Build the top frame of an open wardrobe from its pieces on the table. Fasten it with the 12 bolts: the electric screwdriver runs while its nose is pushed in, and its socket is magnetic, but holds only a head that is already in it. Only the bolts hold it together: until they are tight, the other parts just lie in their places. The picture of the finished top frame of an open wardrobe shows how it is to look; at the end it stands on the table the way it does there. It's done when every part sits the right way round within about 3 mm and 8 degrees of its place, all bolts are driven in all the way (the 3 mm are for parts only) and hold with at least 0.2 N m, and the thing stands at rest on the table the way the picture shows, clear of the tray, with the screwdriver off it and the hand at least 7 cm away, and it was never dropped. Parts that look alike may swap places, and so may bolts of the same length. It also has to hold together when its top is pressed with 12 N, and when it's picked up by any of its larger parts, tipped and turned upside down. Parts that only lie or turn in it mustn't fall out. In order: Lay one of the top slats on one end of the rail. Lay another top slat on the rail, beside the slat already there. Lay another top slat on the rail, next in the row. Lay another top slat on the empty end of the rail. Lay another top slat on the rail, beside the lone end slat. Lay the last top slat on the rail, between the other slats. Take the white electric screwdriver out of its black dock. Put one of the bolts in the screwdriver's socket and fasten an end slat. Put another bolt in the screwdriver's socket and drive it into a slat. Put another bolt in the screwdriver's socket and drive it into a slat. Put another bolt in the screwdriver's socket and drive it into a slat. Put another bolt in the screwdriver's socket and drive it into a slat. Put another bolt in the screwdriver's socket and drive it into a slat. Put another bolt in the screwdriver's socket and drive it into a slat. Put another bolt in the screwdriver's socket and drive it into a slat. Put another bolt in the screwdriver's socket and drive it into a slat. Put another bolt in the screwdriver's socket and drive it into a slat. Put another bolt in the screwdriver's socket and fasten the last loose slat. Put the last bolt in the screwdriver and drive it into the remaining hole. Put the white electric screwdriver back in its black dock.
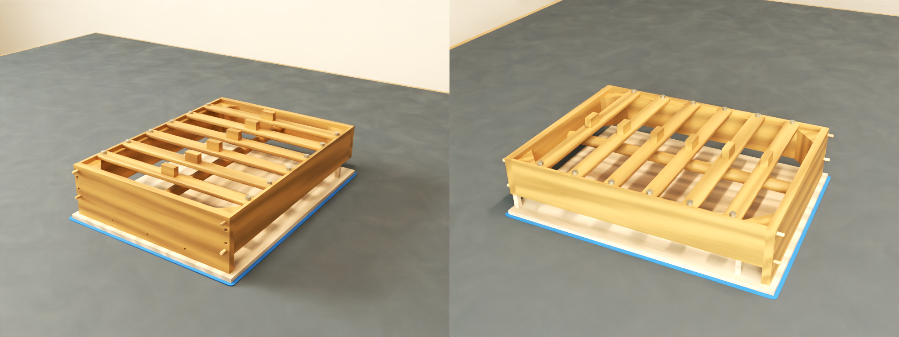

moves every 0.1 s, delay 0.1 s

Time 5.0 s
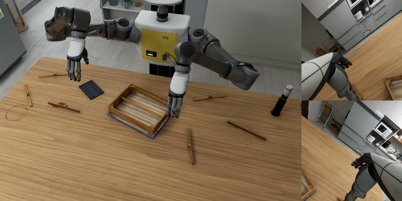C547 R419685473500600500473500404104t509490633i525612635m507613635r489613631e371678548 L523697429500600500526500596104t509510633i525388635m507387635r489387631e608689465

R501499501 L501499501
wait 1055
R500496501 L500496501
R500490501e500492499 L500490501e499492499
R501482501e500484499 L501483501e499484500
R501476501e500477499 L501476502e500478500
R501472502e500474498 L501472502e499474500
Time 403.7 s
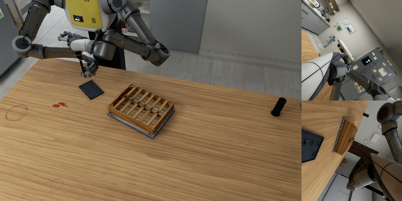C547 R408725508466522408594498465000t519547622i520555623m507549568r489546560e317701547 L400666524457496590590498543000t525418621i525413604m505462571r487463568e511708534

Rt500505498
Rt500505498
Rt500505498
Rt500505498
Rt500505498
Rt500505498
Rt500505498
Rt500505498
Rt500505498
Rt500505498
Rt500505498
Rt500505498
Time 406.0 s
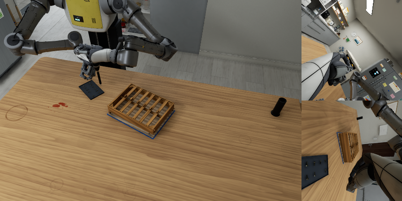C547 R407732509477575438593498463000t518542622i519560624m507547575r489544568e308698548 L424669500436495577577498564000t525418621i525413604m505462570r487463568e522707544

R497504500526500489500m500500502 L539510464500489500500
R497506500526502489500m500500502 L539510463499488500500
R497506500525505489500m500500502 L538510463499488500500m501496494e504497501
R497508501524508489500m500500502 L538510464500488500500
R497511503521510490500m500500502 L538510464500488500500
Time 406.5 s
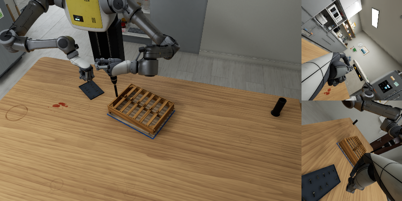C547 R407736511492597479592498460000t518542622i519561624m507547578r489544571e301694550 L443675480422495562562498579000t525418621i525413604m505463570r487463567e526706548

R496516505517514491500 L538510464499488500500
R496524509509520495500 L537510464499489500500r500498496
R497529512503524498500 L538510463500488500500
R498526513500522500500 L538510464500488500500e494492488
R499520511499517500500 L536510466499488500500m500496494
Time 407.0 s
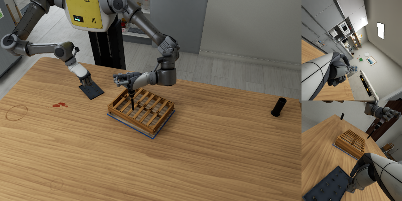C547 R406746514504600504576499435000t518542622i519561624m507547580r489544571e300706556 L463681459411494544544499590000t525418621i525413604m505463569r487464567e525705546

R499510506499510500500 L530510471499490500500
R500504503 L522513478500492499500
R499500501499500501500 L511515488
L503516496
L499509500r500498496
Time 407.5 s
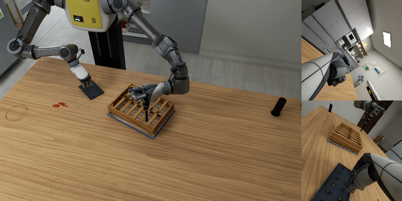C547 R406752517504600503564499423000t518542622i519561624m507547580r489544571e302714560 L477688445405493530531499595000t525418621i525413604m505463569r487464566e522703541

hold
hold
Lm500496494
hold
hold
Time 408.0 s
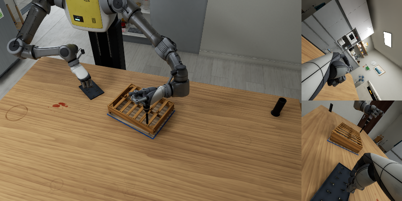C547 R406752517504600502565499424000t518542622i519561624m507547580r489544571e302714560 L477691445405493530530499595000t525418621i525413604m505463569r487464566e521704541

Lr500498496
hold
hold
hold
hold
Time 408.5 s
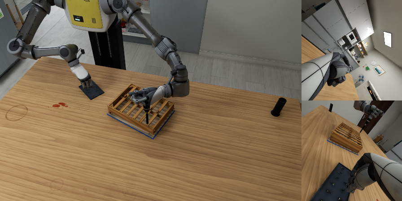C547 R406752517504600502565499424000t518542622i519561624m507547580r489544571e302714560 L477691444405493530530499595000t525418621i525413604m505464568r487464565e521704541

hold
hold
hold
hold
hold
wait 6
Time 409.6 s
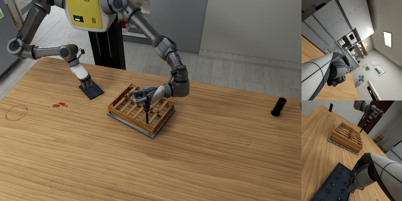C547 R406752517504600502565499424000t518542622i519561624m507547580r489544571e302714560 L477691444405493530530499595000t525418621i525413604m505464568r487464565e521704541

hold
hold
hold
hold
hold
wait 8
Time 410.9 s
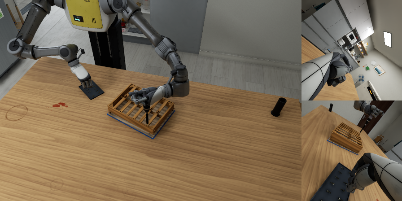C547 R406752517504600502565499424000t518542622i519561624m507547580r489544571e302714560 L477691444405493530530499595000t525418621i525413604m505464568r487464565e521704541

hold
hold
hold
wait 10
L498498502
L497499502
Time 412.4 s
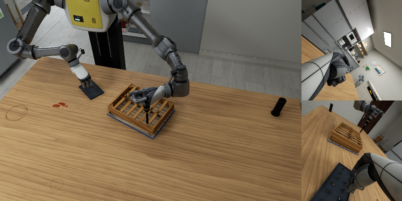C547 R406752517504600502565499424000t518542622i519561624m507547580r489544571e302714560 L477691444405493530530499595000t525418621i525413604m505464568r487464565e521704541

L496500502
hold
L498499502
L499499502
hold
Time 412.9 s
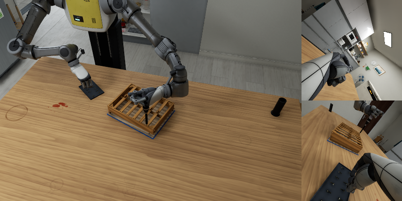C547 R406752517504600502565499424000t518542622i519561624m507547580r489544571e302714560 L476692445405493530530499595000t525418621i525413604m505464568r487464565e521704541

L500500502
L499500502
L499500502
L499499502
hold
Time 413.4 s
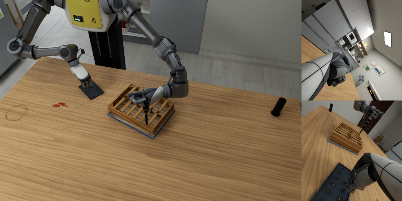C547 R406752517504600502565499424000t518542622i519561624m507547580r489544571e302714560 L477693445405493530530499595000t525418621i525413604m505464568r487464565e521705541

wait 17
L499499502
L499500502
L499500502
L499500502
hold
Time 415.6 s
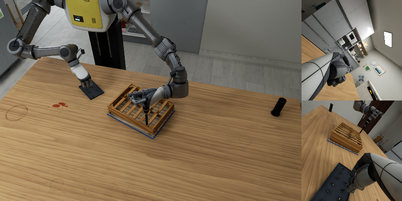C547 R406752517504600502565499424000t518542622i519561624m507547580r489544571e302714560 L477693445405493530530499595000t525418621i525413604m505464568r487464565e521705541

hold
L498499502
hold
hold
hold
Lr500498496
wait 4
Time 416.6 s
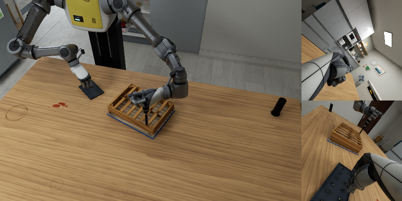C547 R406752517504600502565499424000t518542622i519561624m507547580r489544571e302714560 L476694445405493530530499595000t525418621i525413604m505464568r487464565e520705541

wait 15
L499499501
L498499501
L498500502
L498500502
L498501502
R500499501 L498502502
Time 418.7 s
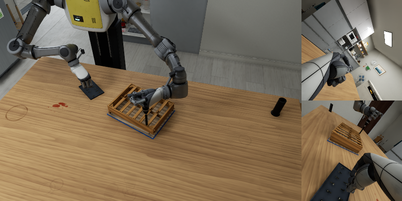C547 R405752517504600502565499424000t518542622i519561624m507547580r489544571e302714560 L476694445405494530530499595000t525418621i525413604m505464568r487464565e520705541

hold
L499503502
hold
L499503501
hold
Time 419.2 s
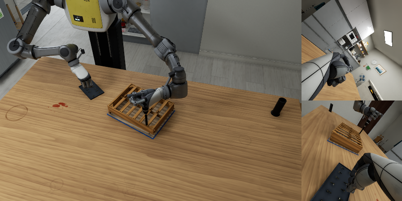C547 R406752517504600502565499424000t518542622i519561624m507547580r489544571e303714560 L476695445405495530530499595000t525418621i525413604m505464568r487464565e520706541

hold
hold
hold
L500502501
hold
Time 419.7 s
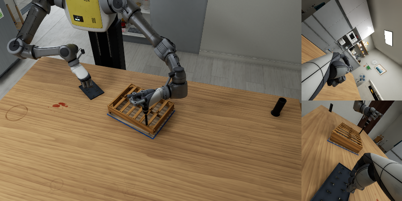C547 R406752517504600502565499424000t518542622i519561624m507547580r489544571e303714560 L476695445405495530530499595000t525418621i525413604m505464568r487464565e520706541

hold
hold
hold
L500502501
hold
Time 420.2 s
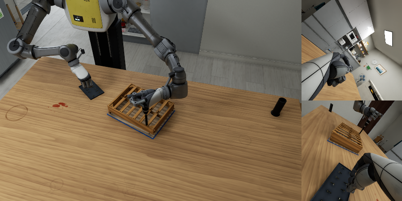C547 R406752517504600502565499424000t518542622i519561624m507547580r489544571e303714560 L476695445405495530530499595000t525418621i525413604m505464568r487464565e520706541

hold
hold
hold
L500502501
hold
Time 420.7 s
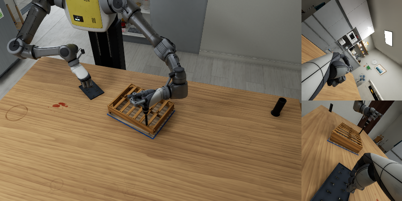C547 R406752517504600502565499424000t518542622i519561624m507547580r489544571e303714560 L476695445405495530530499595000t525418621i525413604m505464568r487464565e520706541

Lm500496494
hold
L500502501
hold
hold
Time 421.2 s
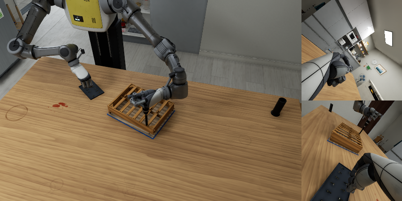C547 R406752517504600502565499424000t518542622i519561624m507547580r489544571e303714560 L476696445405495530530499595000t525418621i525413604m505464568r487464565e520706541

hold
hold
L500502501
hold
hold
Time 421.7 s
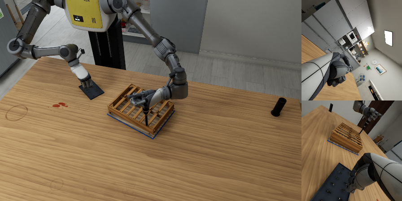C547 R406752517504600502565499424000t518542622i519561624m507547580r489544571e303714560 L476696445405495530530499595000t525418621i525413604m505464568r487464565e520706541

hold
L499502501
hold
Lr500498496
L500502501
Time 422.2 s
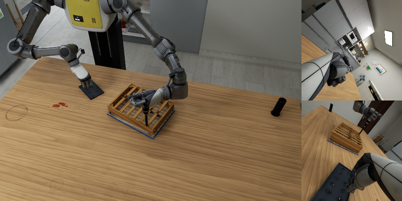C547 R406752517504600502565499424000t518542622i519561624m507547580r489544571e303714560 L476696445405495530530499595000t525418621i525413604m505464568r487464565e520706541

hold
hold
hold
hold
hold
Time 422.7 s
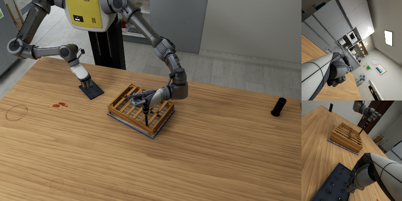C547 R406752517504600502565499424000t518542622i519561624m507547580r489544571e303714560 L476696445405495530530499595000t525418621i525413604m505463568r488464566e520706541

hold
hold
hold
hold
hold
